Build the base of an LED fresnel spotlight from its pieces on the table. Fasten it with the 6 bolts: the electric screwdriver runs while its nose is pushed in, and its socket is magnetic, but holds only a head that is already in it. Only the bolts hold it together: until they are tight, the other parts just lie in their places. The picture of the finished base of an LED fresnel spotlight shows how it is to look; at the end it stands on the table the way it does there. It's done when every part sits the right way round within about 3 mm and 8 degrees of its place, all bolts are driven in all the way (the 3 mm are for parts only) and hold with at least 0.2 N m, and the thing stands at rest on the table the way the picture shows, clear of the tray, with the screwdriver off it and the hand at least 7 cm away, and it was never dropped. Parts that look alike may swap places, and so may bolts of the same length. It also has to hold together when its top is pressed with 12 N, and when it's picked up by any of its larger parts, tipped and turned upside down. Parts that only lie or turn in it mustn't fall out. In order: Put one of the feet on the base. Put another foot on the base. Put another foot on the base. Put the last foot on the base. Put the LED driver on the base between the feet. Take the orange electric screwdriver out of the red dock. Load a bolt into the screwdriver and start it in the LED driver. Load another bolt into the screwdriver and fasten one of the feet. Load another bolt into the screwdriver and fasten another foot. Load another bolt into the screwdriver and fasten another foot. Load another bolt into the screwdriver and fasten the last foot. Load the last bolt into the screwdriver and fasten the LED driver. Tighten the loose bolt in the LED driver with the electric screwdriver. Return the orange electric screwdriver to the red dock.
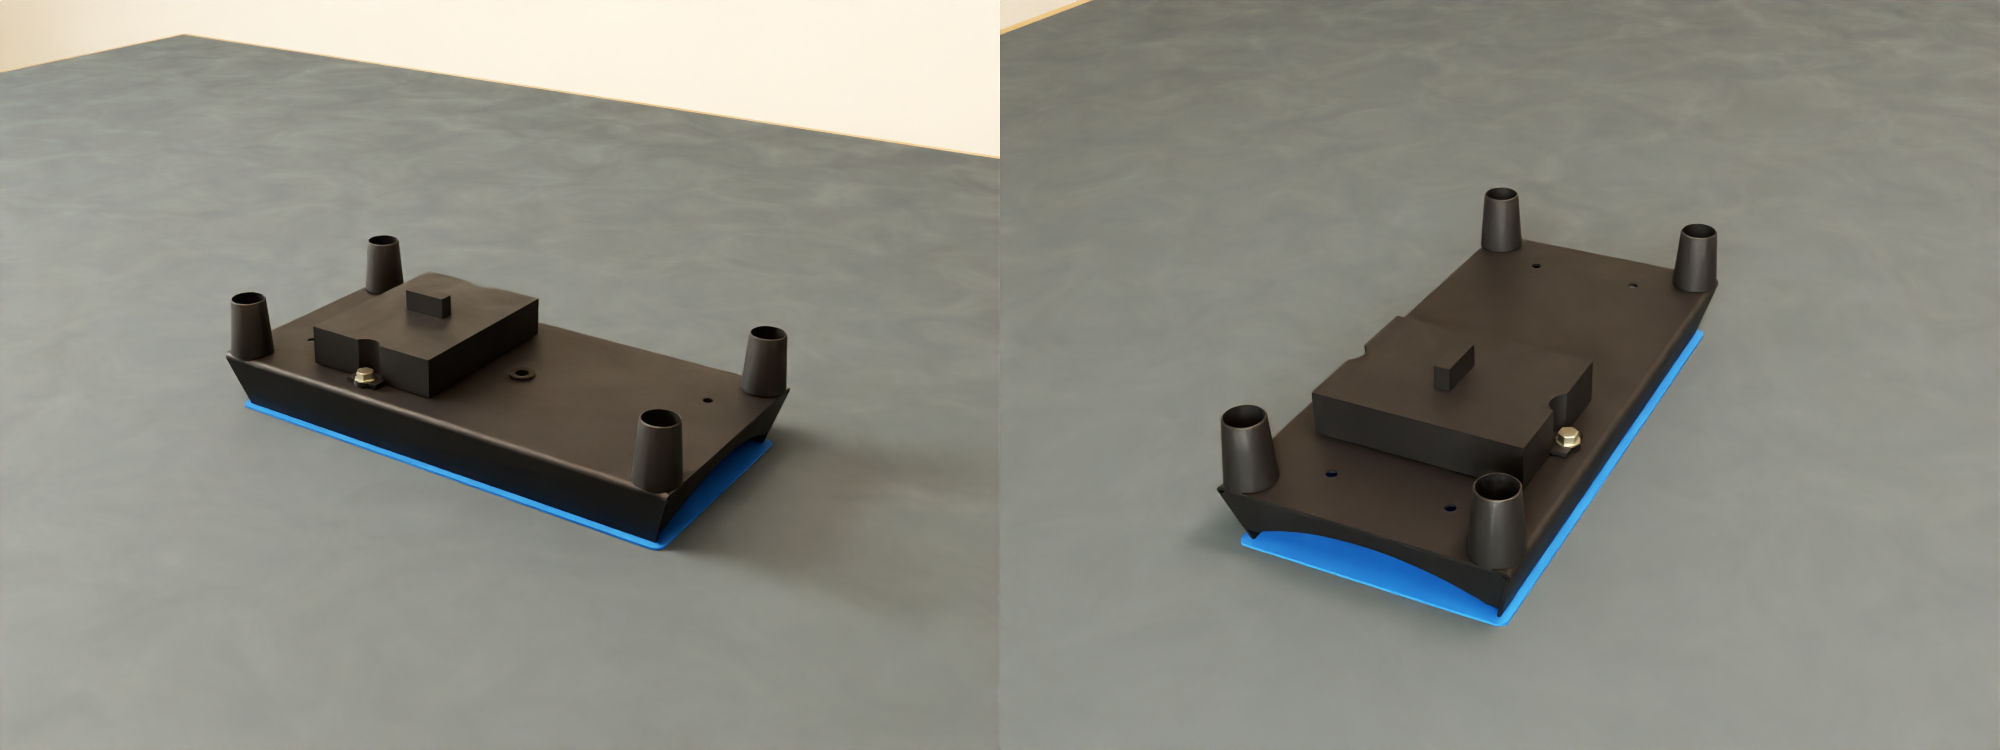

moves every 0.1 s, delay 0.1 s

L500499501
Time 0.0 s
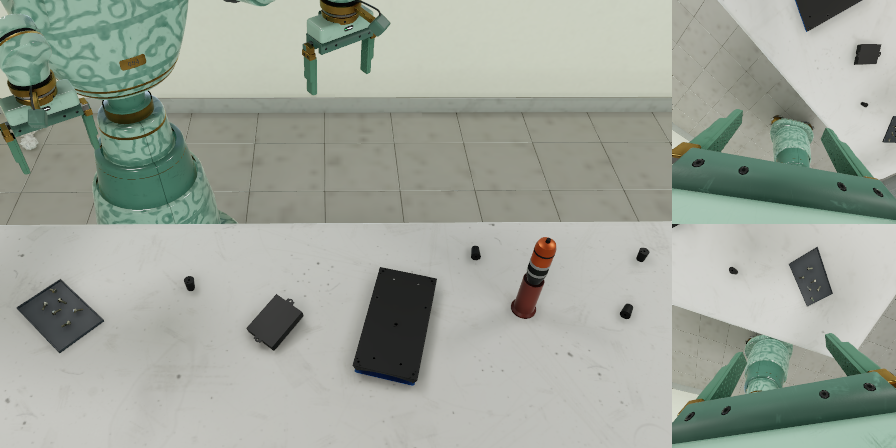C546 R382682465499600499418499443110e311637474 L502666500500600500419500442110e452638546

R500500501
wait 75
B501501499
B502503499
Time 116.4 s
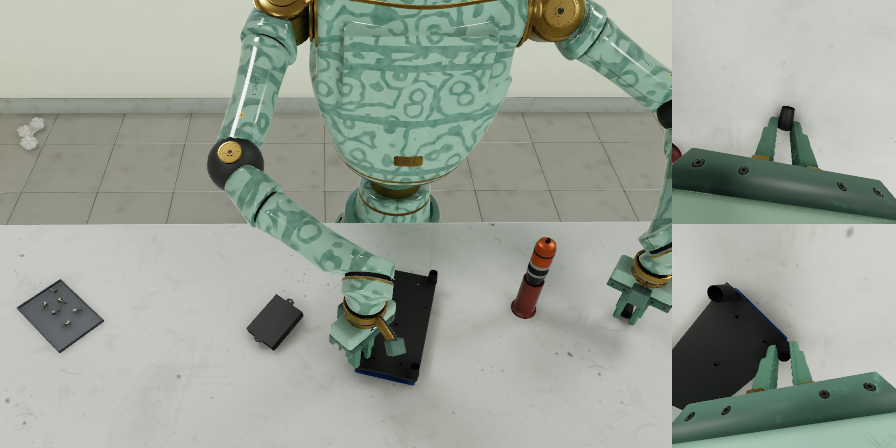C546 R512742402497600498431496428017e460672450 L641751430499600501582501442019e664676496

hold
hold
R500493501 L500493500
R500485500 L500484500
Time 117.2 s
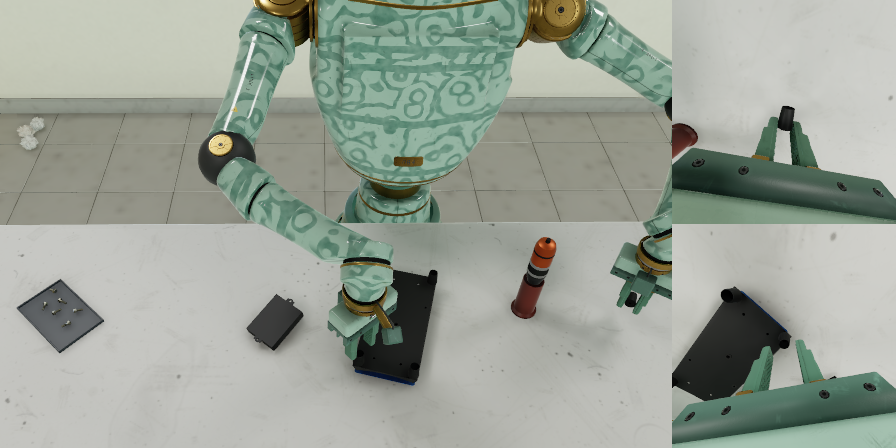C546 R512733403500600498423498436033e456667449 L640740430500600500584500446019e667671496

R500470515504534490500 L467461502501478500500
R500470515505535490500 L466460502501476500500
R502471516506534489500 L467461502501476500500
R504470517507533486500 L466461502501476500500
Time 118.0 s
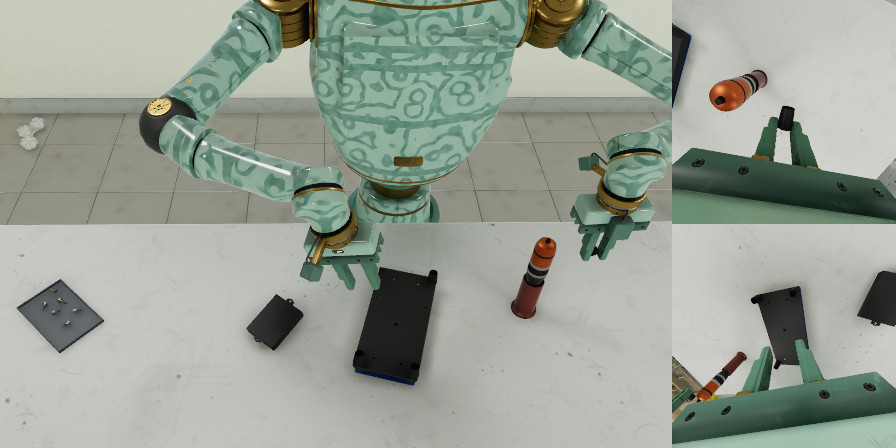C546 R514706417537593499411536527033e433657458 L611705432500600500599500513019e663661480

R506465517511514468500 L463465502501473500500
R505465516511510466500 L463466502500473500500
R504464515510507465500 L461467501500472500500
R504464514509505464500 L459469501501470500500
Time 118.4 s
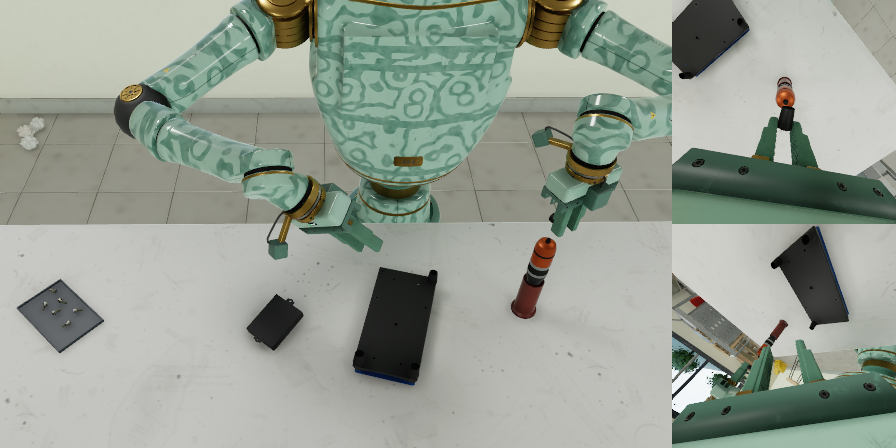C546 R516691424575567501444563554033e420661471 L595690433500600500586500551019e655649467

R505464514508503463500 L458471502500469500500
R507464514508502464500e500536525 L457475503500468501500
R513467513508501468500e512545518 L456477503500467501500
R521474510507501475500e522546509 L455477502500467501500
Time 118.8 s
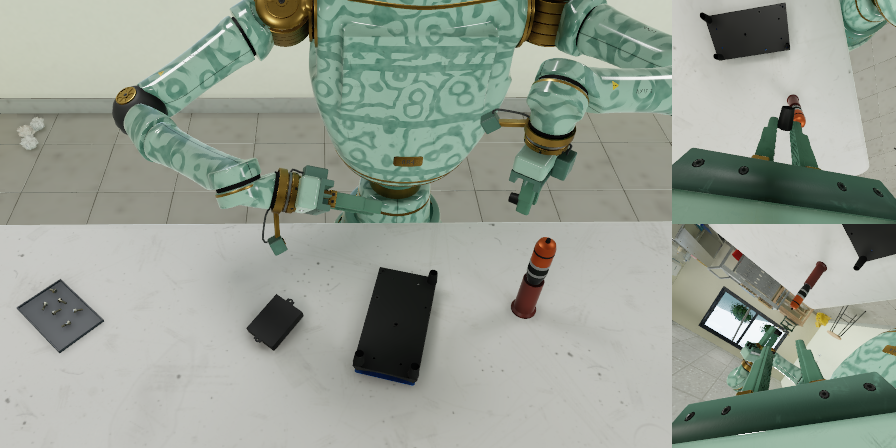C546 R518675431598520502484574565033e416672483 L576677434500600501553499585019e642634456

R522483506504501484500e523536502 L454479502500470501500
R518492503 L453483502500474501500
R511497501500500498500 L455488501500481500500
R504499500500500499500 L460494501500489500500
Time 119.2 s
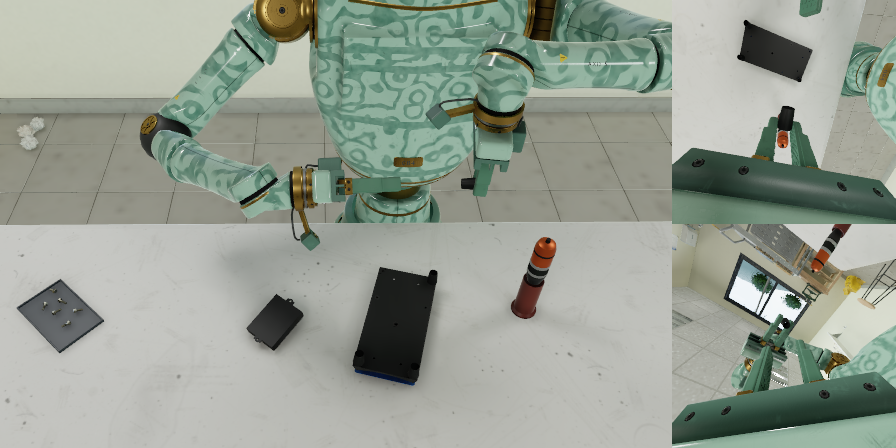C546 R527667433600495501503571570033e424686484 L555668435500600501510499600019e624620450

L470499501499495501500
L481501500
L490500500
L496500500
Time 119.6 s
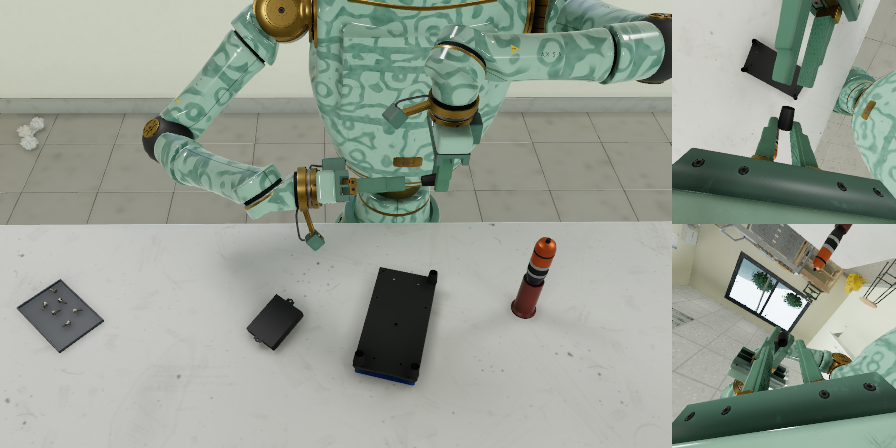C546 R528667433600494501503571570033e424687484 L541667435500600500499500600019e612616448

hold
hold
hold
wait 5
R505498500500499500500
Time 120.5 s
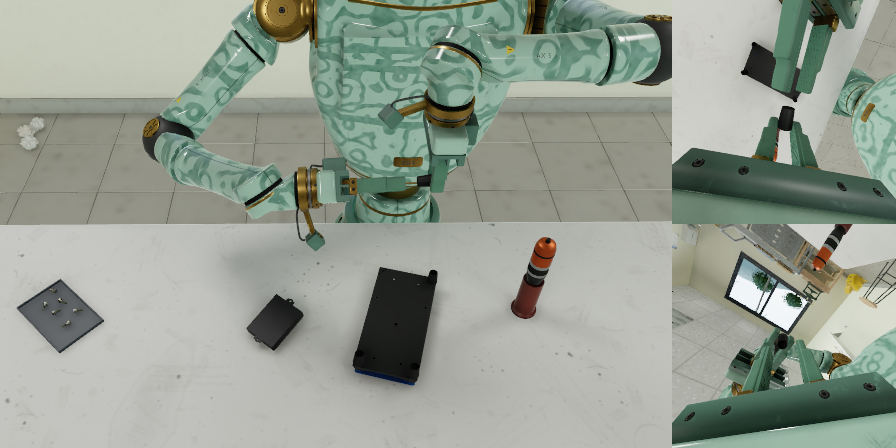C546 R528667433600494501503571570033e424687484 L540667435500600500499500600019e611617448

R511496500500497500500
R515496500
R515497500500499500500
R513498501
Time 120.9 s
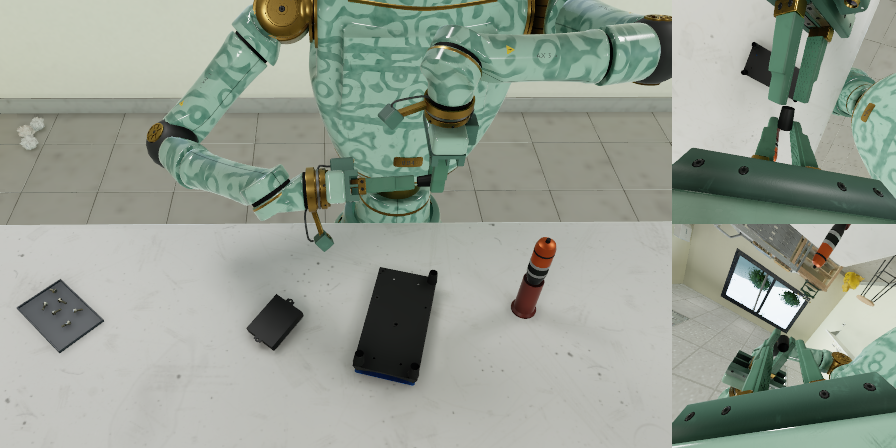C546 R531666433600494504502571570033e427687480 L540667435500600500499500600019e611617448

R510498501
R507499501
hold
hold
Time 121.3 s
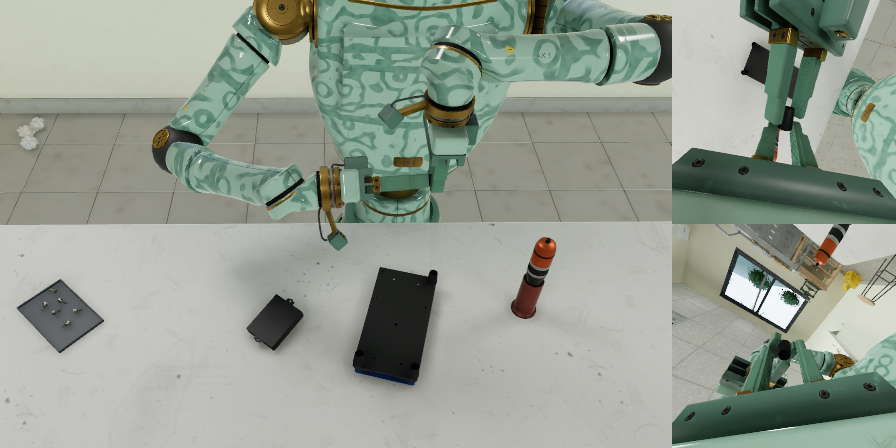C546 R536665433600494505501571570033e430687478 L540667435500600500499500600019e611617448

R500499501500500500467
hold
hold
hold
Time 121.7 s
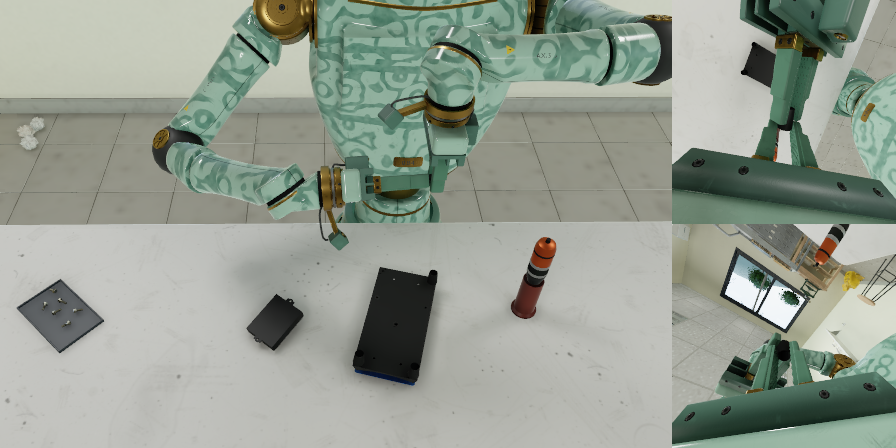C546 R537665433600494505501571570017e430687478 L540667435500600500499500600019e611617448

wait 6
L500499501500500500526
hold
hold
hold
